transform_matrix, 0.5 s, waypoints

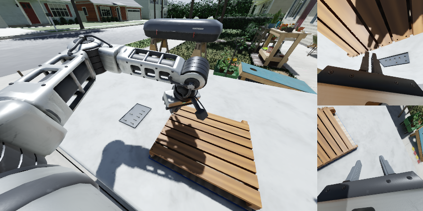R 490 -246 301, 56 26 -79, 82 -31 48, 52. L 434 139 90, 29 28 -91, -72 70 -1, 8. Base. Head 28 40. Camera 115 40 389, 68 36 -64, 47 -88 0
right matrix: 0.118 0.823 0.556 0.490 0.916 -0.306 0.259 -0.246 0.384 0.479 -0.790 0.301; gripper: 0.052
left matrix: -0.634 -0.717 0.289 0.434 -0.659 0.697 0.283 0.139 -0.404 -0.012 -0.915 0.090; gripper: 0.008
base: 0.000 0.000 0.000
head: 0.489 0.700

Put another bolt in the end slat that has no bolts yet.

right matrix: 0.118 0.823 0.556 0.490 0.916 -0.306 0.259 -0.246 0.383 0.479 -0.790 0.301
left matrix: -0.623 -0.598 0.504 0.475 -0.738 0.663 -0.127 0.218 -0.258 -0.451 -0.855 0.251; gripper: 0.009
head: 0.487 0.700
